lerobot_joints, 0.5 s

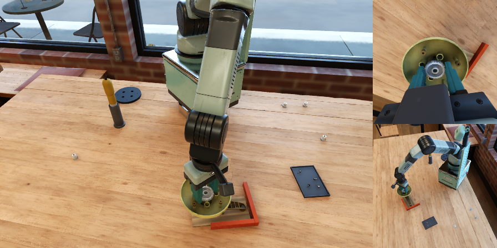R joints -72 52 -21 95 28 37 125, 280 406 116, 0 0 -100, -100 -1 0, 42. Camera 496 680 667, -39 -63 -67, -83 55 -4
{"j1.pos": -71.9, "j2.pos": 52.4, "j3.pos": -21.2, "j4.pos": 95.5, "j5.pos": 28.1, "j6.pos": 37.4, "j7.pos": 124.8, "grip.pos": 45}

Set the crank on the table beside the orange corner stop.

{"j1.pos": -72.1, "j2.pos": 52.8, "j3.pos": -21.3, "j4.pos": 94.8, "j5.pos": 28.1, "j6.pos": 38.0, "j7.pos": 125.1, "grip.pos": 60}
